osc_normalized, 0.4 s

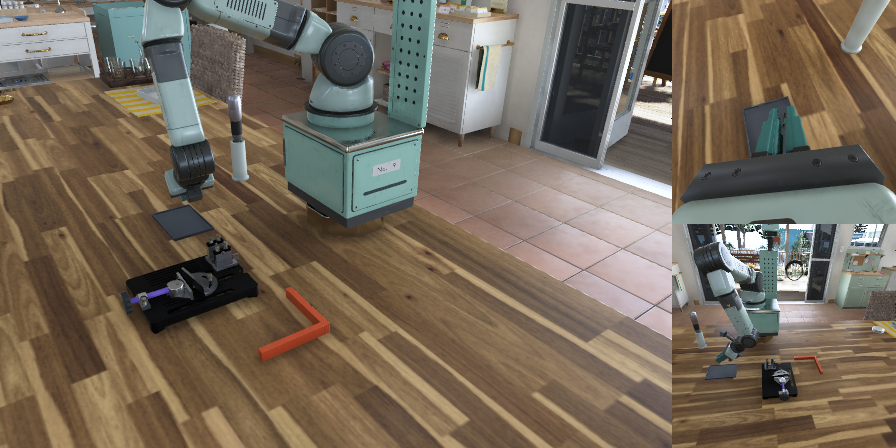R 312 -206 71, -17 -74 -65, -98 15 8, 11. Camera 705 935 613, -51 -71 -47, -81 58 1

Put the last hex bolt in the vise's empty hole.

[0.103, 0.478, 0.013, 0.585, 0.224, -0.149, 1.00]
